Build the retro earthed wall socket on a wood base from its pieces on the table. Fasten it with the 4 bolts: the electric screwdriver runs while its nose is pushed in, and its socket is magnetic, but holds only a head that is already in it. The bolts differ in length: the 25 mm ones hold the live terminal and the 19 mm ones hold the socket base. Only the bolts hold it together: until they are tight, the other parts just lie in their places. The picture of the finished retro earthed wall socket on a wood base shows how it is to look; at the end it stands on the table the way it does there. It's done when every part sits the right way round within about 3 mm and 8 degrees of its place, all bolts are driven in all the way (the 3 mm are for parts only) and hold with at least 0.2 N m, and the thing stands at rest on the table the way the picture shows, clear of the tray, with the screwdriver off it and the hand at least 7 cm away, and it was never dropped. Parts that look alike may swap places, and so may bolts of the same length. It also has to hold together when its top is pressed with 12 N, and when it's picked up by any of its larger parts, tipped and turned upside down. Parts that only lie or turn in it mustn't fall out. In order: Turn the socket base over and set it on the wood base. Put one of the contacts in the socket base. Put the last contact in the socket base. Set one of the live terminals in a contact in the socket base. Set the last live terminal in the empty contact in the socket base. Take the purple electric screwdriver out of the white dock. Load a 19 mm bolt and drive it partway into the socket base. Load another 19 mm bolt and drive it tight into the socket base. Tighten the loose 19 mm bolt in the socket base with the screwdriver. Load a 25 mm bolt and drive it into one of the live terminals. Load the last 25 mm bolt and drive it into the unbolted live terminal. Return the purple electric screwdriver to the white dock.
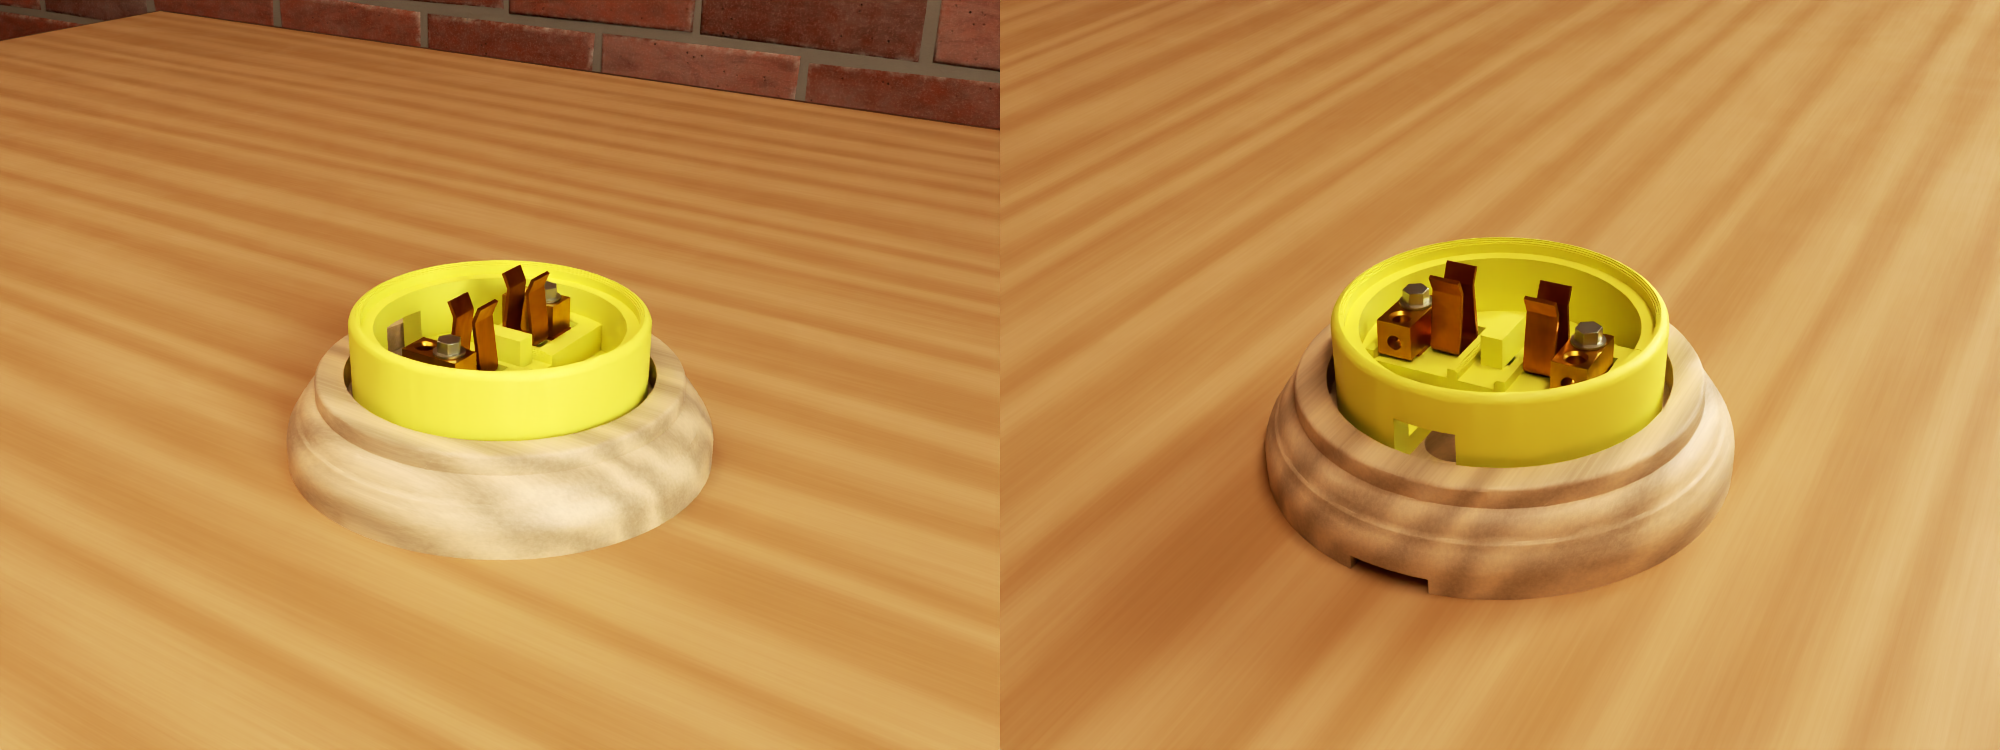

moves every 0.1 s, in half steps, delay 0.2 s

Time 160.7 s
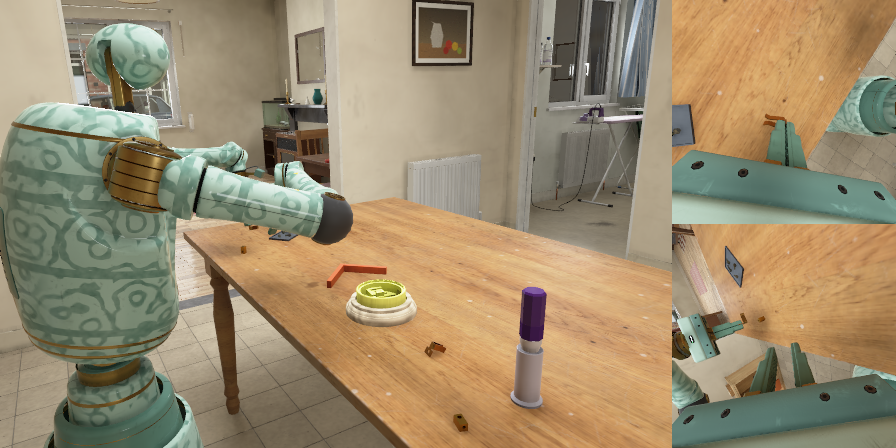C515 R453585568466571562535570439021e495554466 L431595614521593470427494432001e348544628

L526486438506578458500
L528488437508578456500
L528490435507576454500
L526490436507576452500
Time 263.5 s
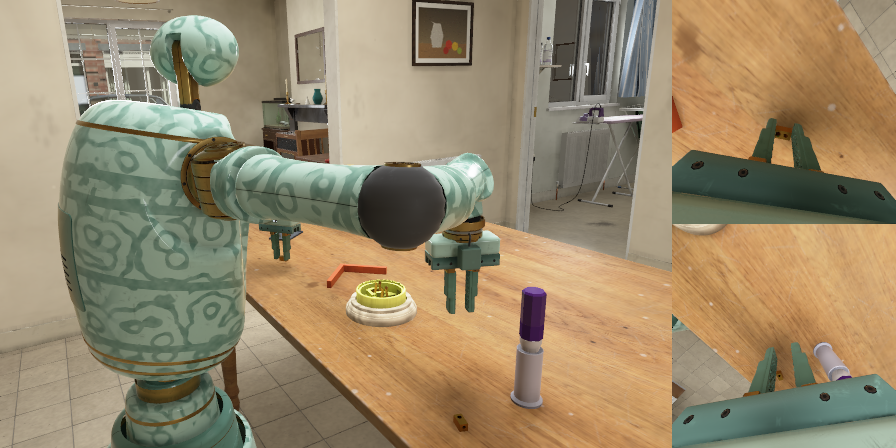C515 R549590440501600500600499508022e516528377 L461609581501600501409500542023e397553611

L568468421500474500500
L568474421500472498500
L566476422500472500500
L568476421498472500500
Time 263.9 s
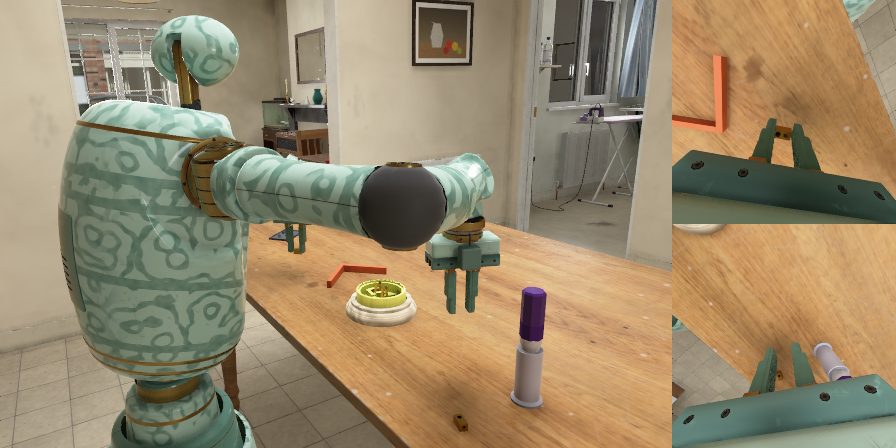C515 R550590440501600500600499508022e516528377 L474601566500600502403499526023e420553608

L570478419498472498500
L570480419500472498500e595486446
L572482420500472498500
L574486420500472498500
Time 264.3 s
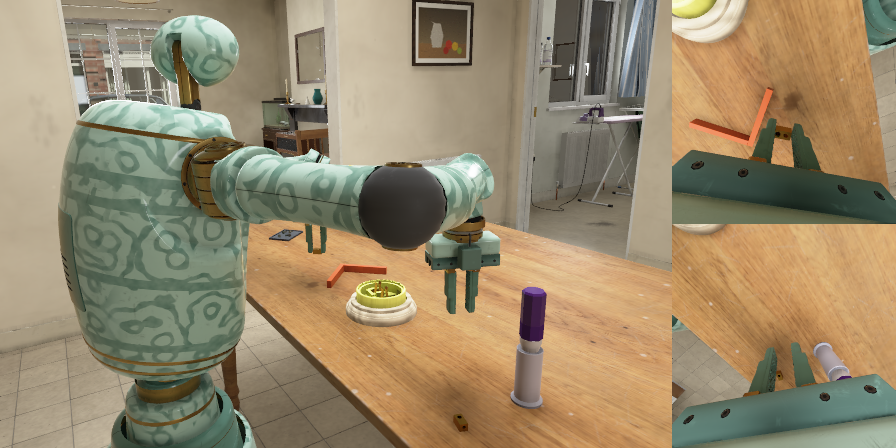C515 R550590440501600500600499509022e516528377 L489597550499600501400499506023e442549599

L572492419500472498500
L572494419500472498500
L574496420498472498500e565496418
L572500422498474498500
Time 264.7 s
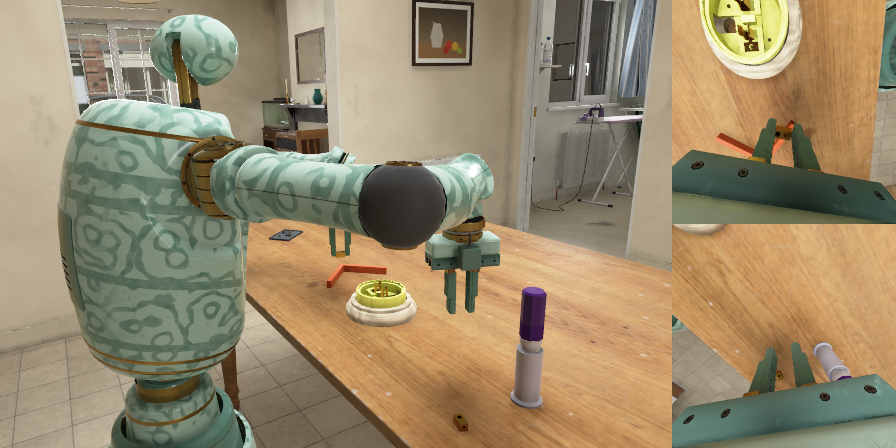C515 R550590440501600500600499509022e516528377 L504594533499600502401499485023e459545584

L569506425500474498500
L555516440500480498500
L530528466499488496500
L508530488
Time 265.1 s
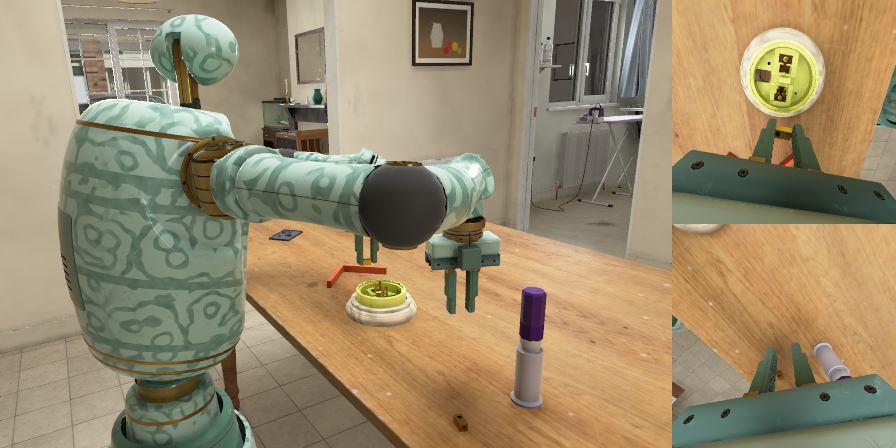C515 R550590440501600500600499508022e516528377 L518595517498600502406498467023e470545566

L500518500
hold
hold
hold
